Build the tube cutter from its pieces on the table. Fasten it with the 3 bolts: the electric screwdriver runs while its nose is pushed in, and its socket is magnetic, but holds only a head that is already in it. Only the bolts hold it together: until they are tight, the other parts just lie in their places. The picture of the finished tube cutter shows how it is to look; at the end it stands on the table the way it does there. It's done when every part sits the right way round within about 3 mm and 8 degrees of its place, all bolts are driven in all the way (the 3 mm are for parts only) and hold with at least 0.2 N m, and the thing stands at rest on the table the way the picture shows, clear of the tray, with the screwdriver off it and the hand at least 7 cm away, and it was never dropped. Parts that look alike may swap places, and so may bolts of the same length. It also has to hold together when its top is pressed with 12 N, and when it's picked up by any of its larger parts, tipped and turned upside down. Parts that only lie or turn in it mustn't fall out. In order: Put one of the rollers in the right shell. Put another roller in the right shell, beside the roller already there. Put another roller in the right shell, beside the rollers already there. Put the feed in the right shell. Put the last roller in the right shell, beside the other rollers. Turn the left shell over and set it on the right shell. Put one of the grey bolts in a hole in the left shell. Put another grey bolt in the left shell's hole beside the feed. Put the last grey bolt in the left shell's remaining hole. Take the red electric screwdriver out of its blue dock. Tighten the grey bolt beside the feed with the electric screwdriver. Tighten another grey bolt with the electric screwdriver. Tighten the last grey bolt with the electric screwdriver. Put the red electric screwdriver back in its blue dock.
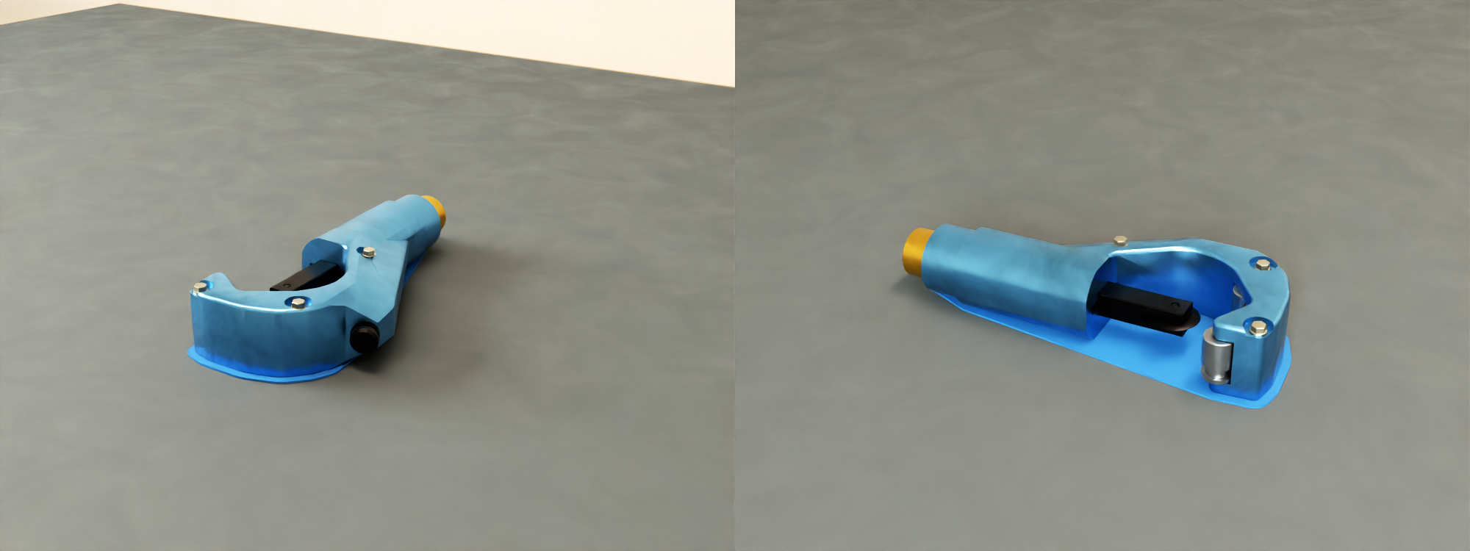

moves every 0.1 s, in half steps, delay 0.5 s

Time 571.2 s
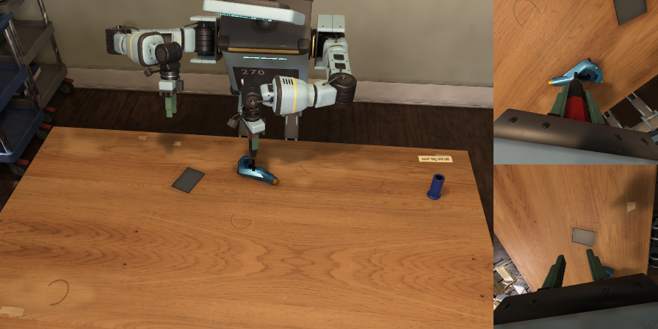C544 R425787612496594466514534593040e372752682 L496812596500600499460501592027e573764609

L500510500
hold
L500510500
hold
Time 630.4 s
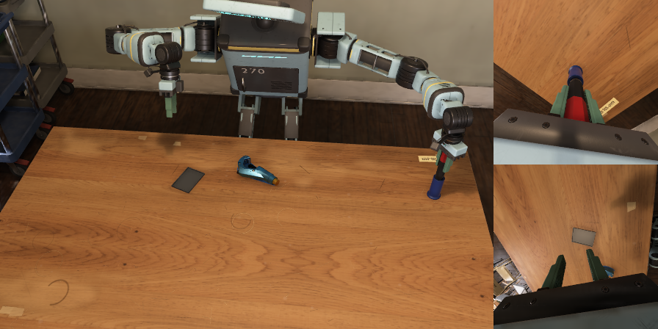C544 R425787611496594466514534593040e372751682 L659819568500600500460500592027e641771643

hold
hold
hold
hold
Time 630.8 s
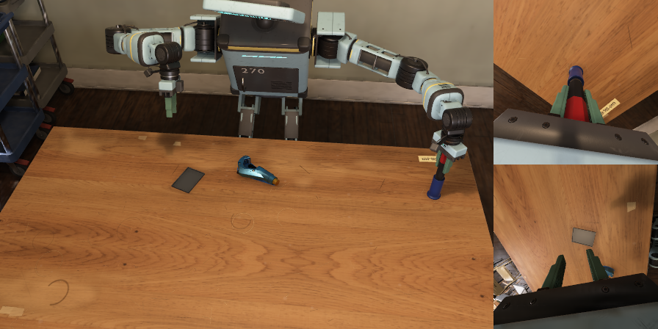C544 R425787612496594466514534593040e372751682 L659819568501600499460501592027e642771643

hold
hold
hold
L498500502500500500522
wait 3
L500496500
L500486500
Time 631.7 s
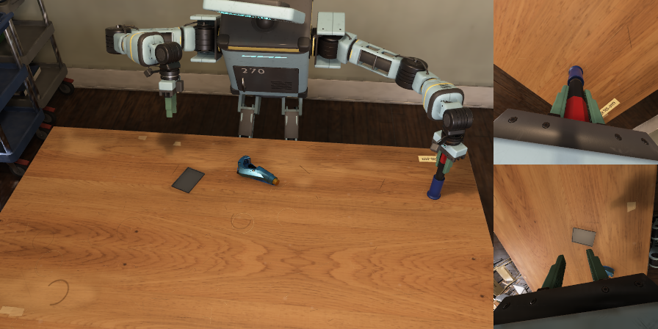C544 R425787611496594466514534593040e372751682 L659819568500600500460501592029e641771643

L500472500
L500454500
L500432498
L498414498
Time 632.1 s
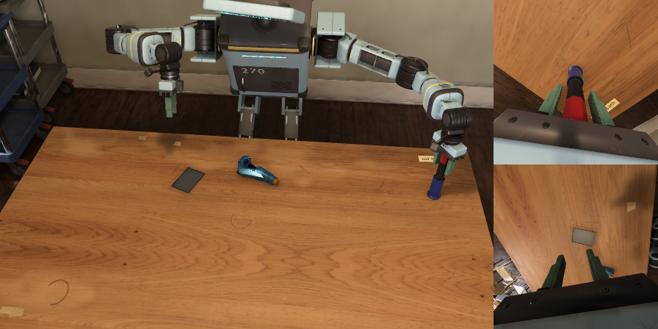C544 R425787611496594466514534593040e372751682 L659819568500600500460500592049e642771643

L498412500
L500422502
L500440502
L502462500
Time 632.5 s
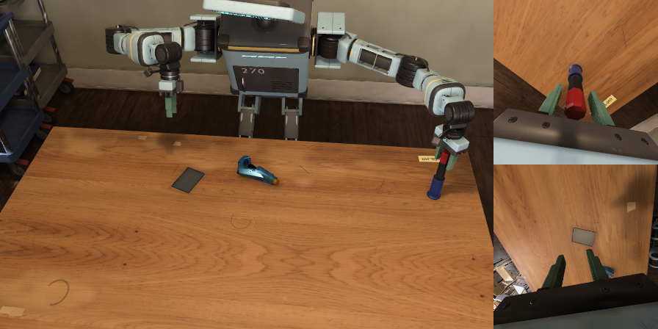C544 R425787612496594466514534593040e372751682 L659809568500600500460500592049e641768642

L500480500
hold
hold
hold
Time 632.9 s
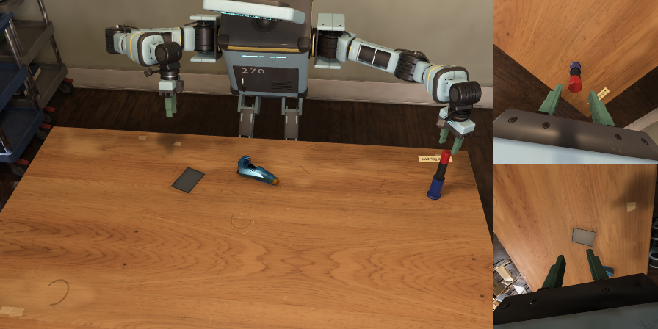C544 R425787612496594466514534593040e372751682 L659792568500600500460500592049e638761639

hold
hold
hold
hold
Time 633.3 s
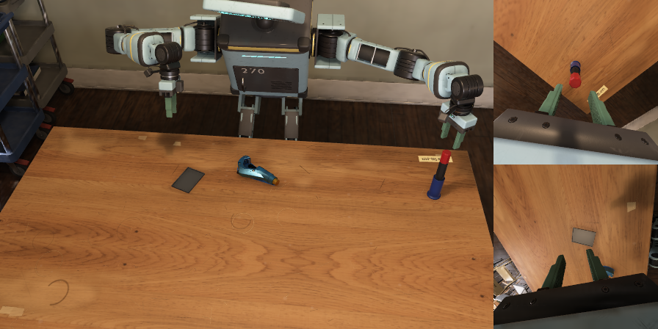C544 R425787612496594466514534593040e372751682 L659789568500600500460500592049e637759638

hold
hold
hold
hold
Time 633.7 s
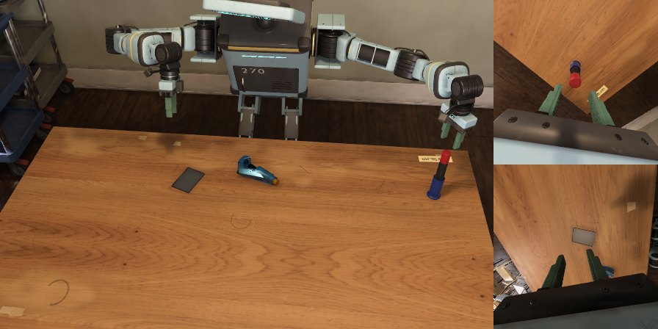C544 R425787612496594466514534593040e372751682 L659789568500600500460500592049e637759638

hold
hold
hold
hold
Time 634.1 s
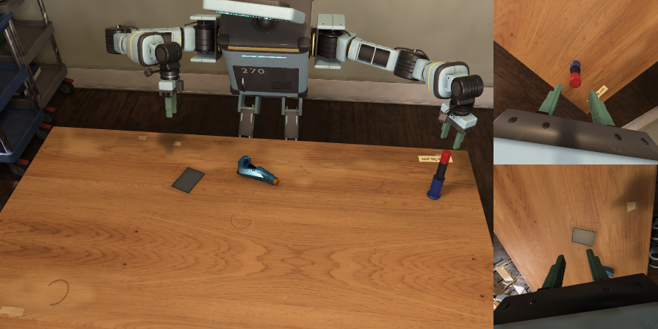C544 R425787612496594466514534593040e372751682 L659789568500600500460500592049e637759638

done
